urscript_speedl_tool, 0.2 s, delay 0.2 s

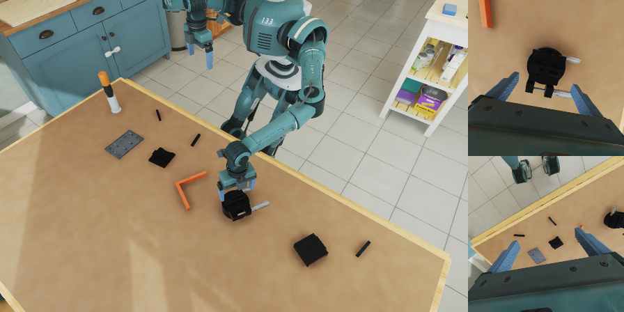R -124 639 997, 0 100 0, 62 0 -78, 110. L 12 898 577, 0 100 0, 91 0 42, 103. Base. Camera 1019, 0 77 64, 100 0 0

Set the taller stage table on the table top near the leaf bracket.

speedl(in_tool([0.000, 0.000, 0.000, 0.00, 0.00, 0.00]), a=5) # right
rq_move(0) # right
speedl(in_tool([0.008, -0.006, 0.101, 0.00, 0.00, 0.00]), a=5) # left
rq_move(17) # left
set_base([0.000, 0.000, 0.00])
